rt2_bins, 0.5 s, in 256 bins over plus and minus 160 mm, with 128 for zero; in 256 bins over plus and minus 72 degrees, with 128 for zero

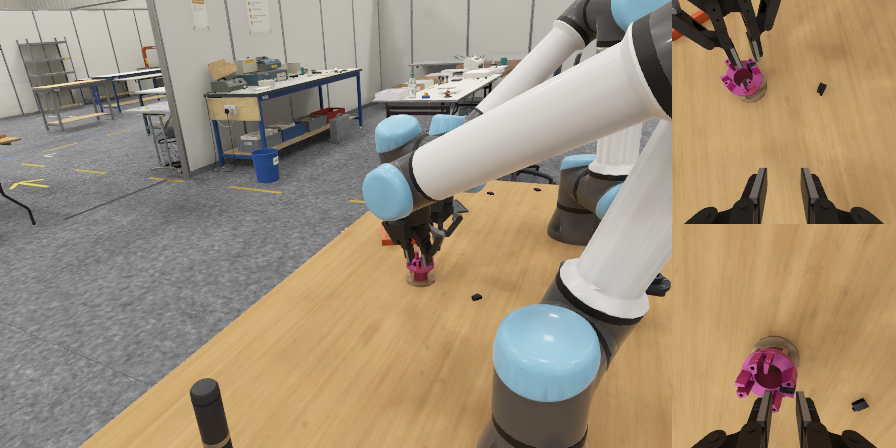R 358 -34 103, 6 24 -97, -96 -26 -12, 22. L 328 139 158, -1 -31 -95, -98 17 -5, 31. Camera 34 938 586, 48 -79 -38, -87 -49 -8

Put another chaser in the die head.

0 133 69 165 123 129 128 190 82 66 95 150 126 98 164
